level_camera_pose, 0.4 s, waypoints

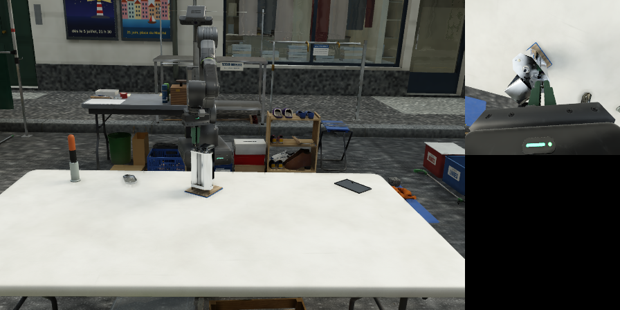R -151 514 1778, -2 100 2, -90 0 -44, 6. Base. Camera 1518, 1 31 95, 100 -2 0
R462629695498600502410500456006 B500500500

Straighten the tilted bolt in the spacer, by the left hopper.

R462629695498600506410500456004
